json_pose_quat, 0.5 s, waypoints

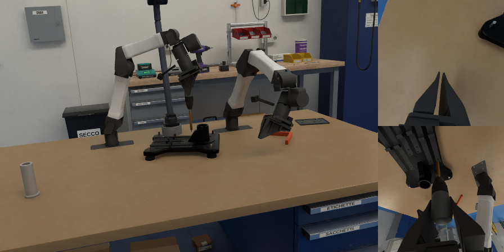R 207 50 998, 15 37 -92, -93 38 0, 37. L 508 249 855, 22 -51 -84, -97 -4 -23, 7. Camera 1686 -300 1251, -94 22 -26, 24 97 -6
{"right": {"position": [0.207, 0.050, 0.998], "rotation": [0.169, -0.546, 0.813, 0.114], "gripper": 0.037}, "left": {"position": [0.508, 0.249, 0.855], "rotation": [0.104, 0.669, -0.685, 0.267], "gripper": 0.007}}

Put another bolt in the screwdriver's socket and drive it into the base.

{"right": {"position": [0.207, 0.053, 0.991], "rotation": [0.165, -0.547, 0.813, 0.112], "gripper": 0.027}, "left": {"position": [0.513, 0.356, 0.845], "rotation": [0.067, 0.762, -0.602, 0.229]}}
